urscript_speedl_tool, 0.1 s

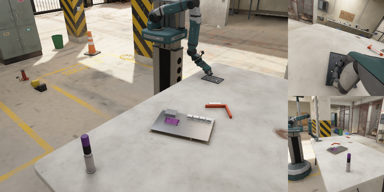R 485 803 1780, 36 92 18, 44 0 -90, 0, tips 18 38 106, 20 51 108, 7 44 69. Base. Camera 815, -2 48 88, 100 4 0

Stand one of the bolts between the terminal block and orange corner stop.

speedl(in_tool([0.015, 0.001, -0.036, 0.00, 0.00, 0.00]), a=5)
rq_move(255)
set_thumb([0.000, 0.000, 0.000])
set_index([0.000, 0.000, 0.000])
set_middle([0.000, 0.000, 0.000])
set_base([0.000, 0.000, 0.00])
